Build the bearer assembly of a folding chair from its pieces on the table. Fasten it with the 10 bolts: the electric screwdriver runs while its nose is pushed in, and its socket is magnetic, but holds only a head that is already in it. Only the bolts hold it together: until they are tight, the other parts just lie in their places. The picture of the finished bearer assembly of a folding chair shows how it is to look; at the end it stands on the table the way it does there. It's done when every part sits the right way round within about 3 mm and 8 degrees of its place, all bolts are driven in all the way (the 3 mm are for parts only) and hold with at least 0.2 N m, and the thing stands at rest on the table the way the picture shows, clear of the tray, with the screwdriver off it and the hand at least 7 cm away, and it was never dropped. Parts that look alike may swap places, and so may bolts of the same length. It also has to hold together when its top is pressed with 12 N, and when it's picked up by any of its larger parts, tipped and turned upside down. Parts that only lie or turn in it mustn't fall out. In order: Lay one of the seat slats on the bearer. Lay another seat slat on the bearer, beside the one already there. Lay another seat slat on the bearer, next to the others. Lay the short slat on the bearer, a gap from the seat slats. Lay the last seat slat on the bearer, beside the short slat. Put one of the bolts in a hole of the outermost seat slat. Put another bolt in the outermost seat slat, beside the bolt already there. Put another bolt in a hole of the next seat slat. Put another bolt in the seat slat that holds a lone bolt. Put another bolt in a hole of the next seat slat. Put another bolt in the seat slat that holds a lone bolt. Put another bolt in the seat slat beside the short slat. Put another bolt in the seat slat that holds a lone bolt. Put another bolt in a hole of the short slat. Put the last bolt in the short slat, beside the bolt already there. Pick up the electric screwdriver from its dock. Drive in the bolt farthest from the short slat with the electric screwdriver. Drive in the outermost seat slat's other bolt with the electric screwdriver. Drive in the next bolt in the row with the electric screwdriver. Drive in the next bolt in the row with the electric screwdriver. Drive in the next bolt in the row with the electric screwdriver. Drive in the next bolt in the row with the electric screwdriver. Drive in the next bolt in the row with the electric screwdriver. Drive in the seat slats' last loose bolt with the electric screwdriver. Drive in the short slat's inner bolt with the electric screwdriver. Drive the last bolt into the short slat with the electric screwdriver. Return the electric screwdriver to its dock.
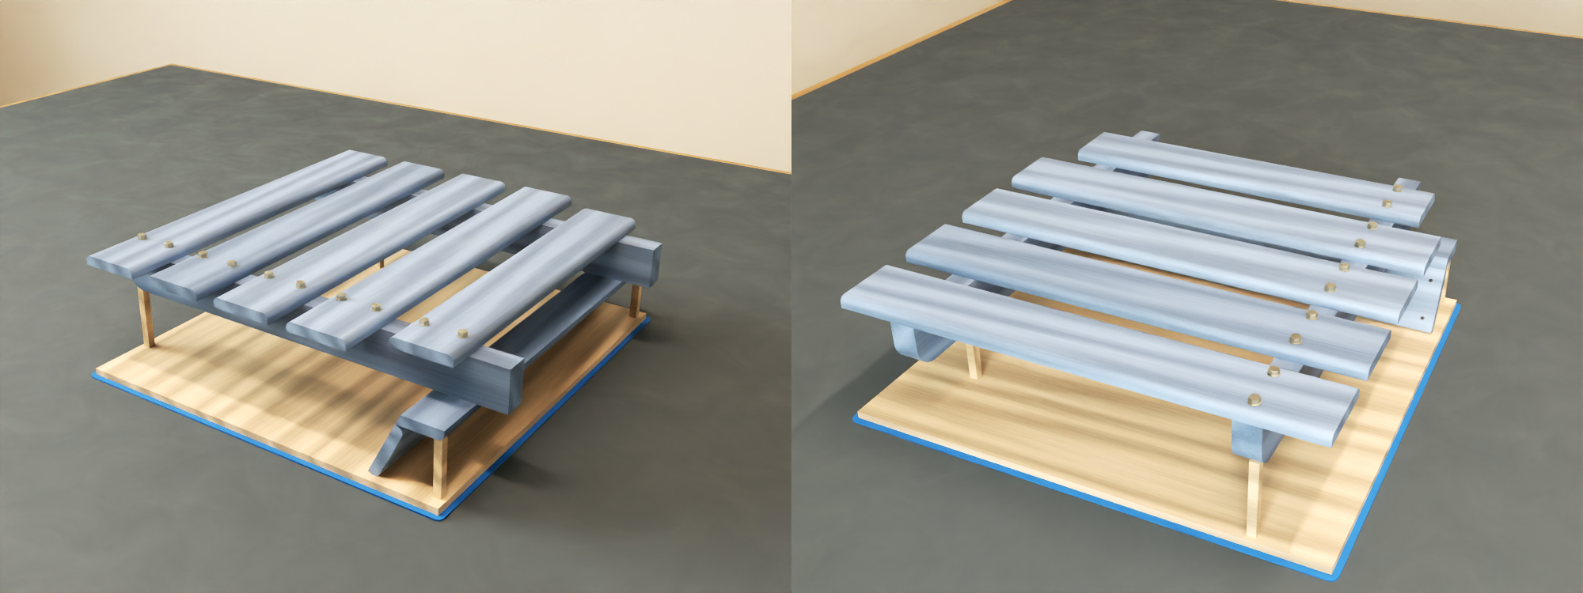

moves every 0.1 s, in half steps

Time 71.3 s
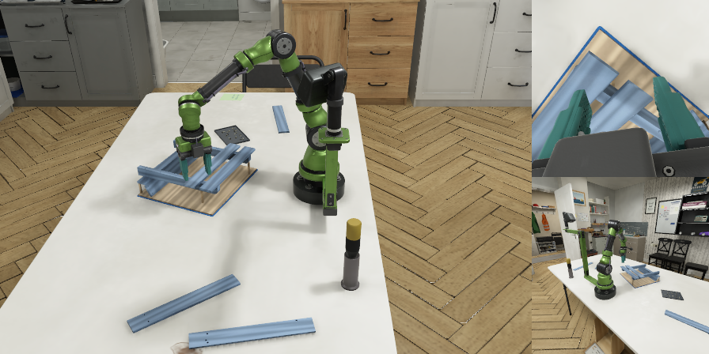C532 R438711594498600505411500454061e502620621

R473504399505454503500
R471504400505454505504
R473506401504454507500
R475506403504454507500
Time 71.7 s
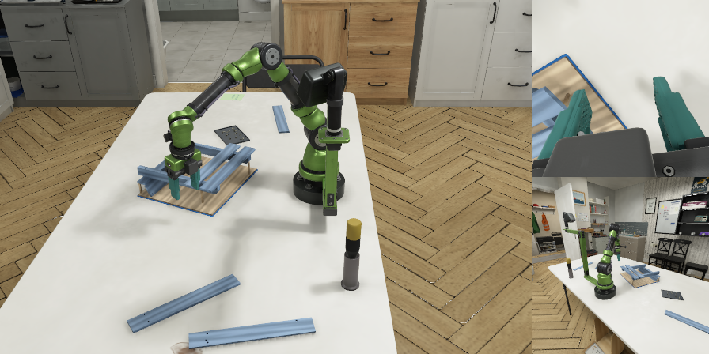C532 R432712572493599507433500426061e492626613

R479508398504454507500
R480510396504454509504
R482512397504454511497
R486514397504452511500
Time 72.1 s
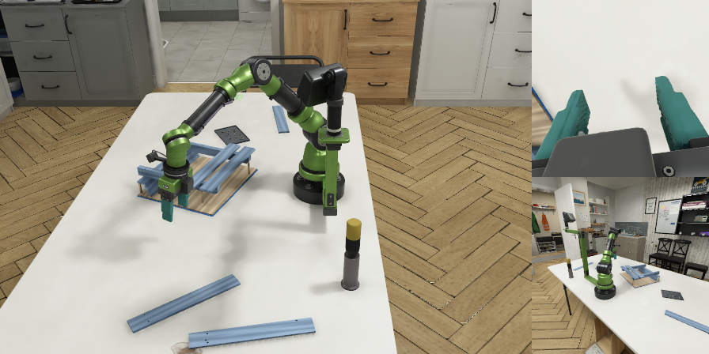C532 R428714550484598507462500408062e486634602

R486516395502452512500
R486516393501454514500
R487516392501454514500
R487518392499454515500
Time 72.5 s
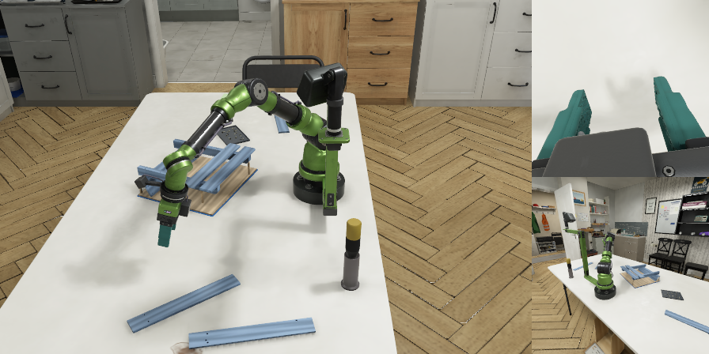C532 R425718527474596502496501400062e482644588

R487522392497454515500
R490526394495452517500
R492532395495452517500
R495536401494454518500
